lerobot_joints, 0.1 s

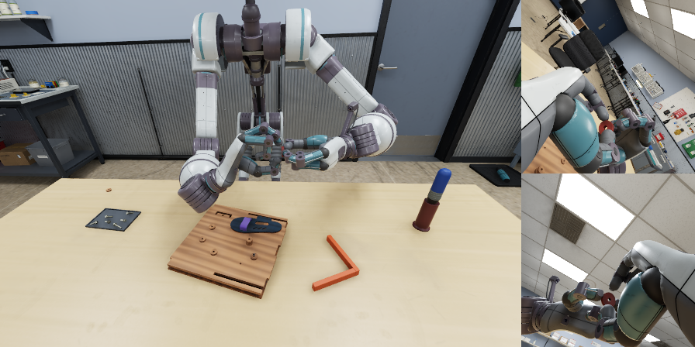R joints 53 0 -15 78 132 -69 -87, 721 131 298, 0 100 -1, 0 1 100, 15, tips 25 33 132, 26 83 134, 9 54 89. L joints 45 46 -25 107 113 -26 31, 721 130 299, 0 -100 0, -100 0 0, 9, tips 24 -37 134, 26 -76 135, 9 -55 81. Torso joints 467. Base. Camera 1233 127 550, -85 -9 -52, -8 100 -3
{"right_j1.pos": 52.7, "right_j2.pos": 0.2, "right_j3.pos": -15.3, "right_j4.pos": 77.7, "right_j5.pos": 131.6, "right_j6.pos": -68.9, "right_j7.pos": -86.6, "right_grip.pos": 13, "right_thumb_x.pos": 24.6, "right_thumb_y.pos": 33.2, "right_thumb_z.pos": 132.4, "right_index_x.pos": 25.6, "right_index_y.pos": 83.5, "right_index_z.pos": 134.5, "right_middle_x.pos": 8.7, "right_middle_y.pos": 53.7, "right_middle_z.pos": 89.0, "left_j1.pos": 45.1, "left_j2.pos": 46.4, "left_j3.pos": -25.2, "left_j4.pos": 107.2, "left_j5.pos": 112.7, "left_j6.pos": -25.6, "left_j7.pos": 31.4, "left_grip.pos": 7, "left_thumb_x.pos": 24.3, "left_thumb_y.pos": -36.5, "left_thumb_z.pos": 133.6, "left_index_x.pos": 26.5, "left_index_y.pos": -75.6, "left_index_z.pos": 135.0, "left_middle_x.pos": 8.8, "left_middle_y.pos": -55.4, "left_middle_z.pos": 80.6, "t1.pos": 467.4, "forward.pos": 0.0, "left.pos": 0.0, "turn_left.pos": 0.0}

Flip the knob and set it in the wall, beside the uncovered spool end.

{"right_j1.pos": 52.7, "right_j2.pos": -0.1, "right_j3.pos": -15.4, "right_j4.pos": 77.6, "right_j5.pos": 131.4, "right_j6.pos": -68.7, "right_j7.pos": -86.7, "right_grip.pos": 15, "right_thumb_x.pos": 24.5, "right_thumb_y.pos": 31.2, "right_thumb_z.pos": 133.6, "right_index_x.pos": 25.6, "right_index_y.pos": 84.8, "right_index_z.pos": 135.6, "right_middle_x.pos": 8.7, "right_middle_y.pos": 54.3, "right_middle_z.pos": 93.4, "left_j1.pos": 45.1, "left_j2.pos": 46.4, "left_j3.pos": -25.2, "left_j4.pos": 107.2, "left_j5.pos": 112.7, "left_j6.pos": -25.6, "left_j7.pos": 31.4, "left_grip.pos": 0, "left_thumb_x.pos": 24.8, "left_thumb_y.pos": -40.4, "left_thumb_z.pos": 132.4, "left_index_x.pos": 27.4, "left_index_y.pos": -72.3, "left_index_z.pos": 134.1, "left_middle_x.pos": 8.8, "left_middle_y.pos": -55.4, "left_middle_z.pos": 80.5, "t1.pos": 467.4, "forward.pos": -0.1, "left.pos": -0.1, "turn_left.pos": 0.0}
